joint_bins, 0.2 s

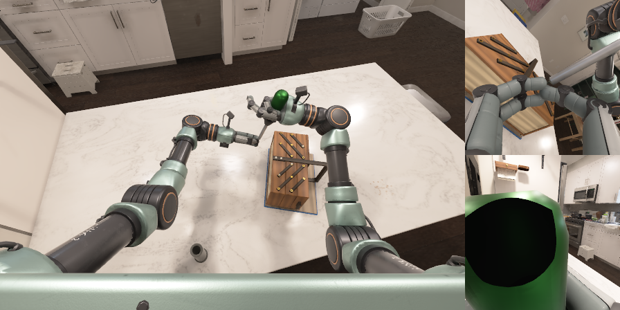R joints 19 6 92 101 -77 14, 554 -45 412, 18 97 16, 98 -20 9, 0, tips 0 6 137, 12 -31 60, -12 -31 61. L joints 36 -10 44 73 -88 38, 557 -92 224, -12 -98 -16, -68 -3 73, 0, tips 0 5 129, 12 -4 130, -12 -4 130. Torso joints 796. Base. Head 0 56. Camera 126 -1 785, 56 0 -83, 0 -100 0

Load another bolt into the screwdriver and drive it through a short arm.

128 128 128 128 128 128 0 128 128 128 128 128 128 128 128 128 128 128 127 128 128 128 0 128 128 128 128 128 128 128 128 128 128 128 128 128 128 128
